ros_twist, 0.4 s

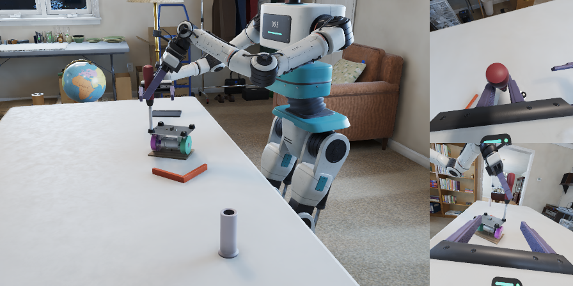R 568 -180 172, 26 96 -8, 96 -26 0, 112. L 649 -1 231, 56 -15 -82, -26 -97 0, 30. Base. Camera 981 1400 572, -36 -87 -34, -92 39 0

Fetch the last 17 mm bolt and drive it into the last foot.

right_twist: {linear: {x: 0.000, y: 0.000, z: 0.000}, angular: {x: 0.00, y: 0.00, z: 0.00}}
right_gripper: {position: 0.112}
left_twist: {linear: {x: 0.001, y: 0.002, z: -0.002}, angular: {x: 0.00, y: 0.00, z: 0.00}}
left_gripper: {position: 0.000}
cmd_vel: {linear: {x: 0.000, y: 0.000}, angular: {z: 0.000}}
